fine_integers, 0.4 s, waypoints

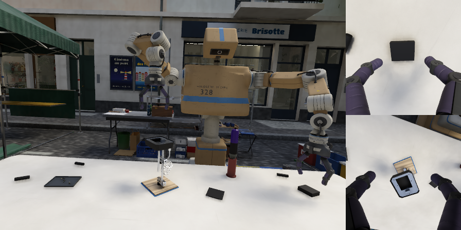R 350 -340 329, 0 0 -100, -25 97 0, 98, tips 0 -57 146, 0 57 147. L 449 345 75, 0 -1 -100, 92 39 0, 74, tips 0 46 146, 0 -45 146. Base. Camera 1158 -224 409, -99 -3 -14, -4 100 4
34991,-33966,32919,4031,-31154,-2,9754,0,-5726,14606,0,5688,14655,44895,34535,7483,17362,26149,-67,7376,0,4565,14623,0,-4471,14635,0,0,0

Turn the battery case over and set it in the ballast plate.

34992,-33948,32924,4030,-31154,-8,9771,0,-5726,14607,0,5705,14654,44648,34141,1886,17473,26071,63,7403,0,4579,14623,0,-4458,14634,0,0,0
